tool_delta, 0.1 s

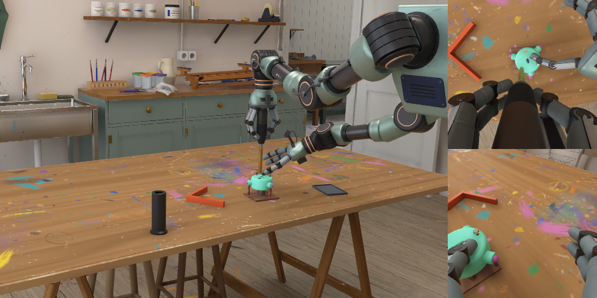R 161 468 1923, -85 50 15, 12 -9 99, 120, tips 0 -69 145, 12 68 147, -12 68 147. L 132 337 1812, 0 100 1, 95 -1 33, 24, tips 0 21 145, 12 -20 146, -12 -20 147. Base. Camera 553, 1 21 98, 100 -3 0

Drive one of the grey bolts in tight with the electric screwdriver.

R503500496499499498497t500504502i500500500m500500500 L502503500500500500485t500489496i500510497m500508497 B500500500
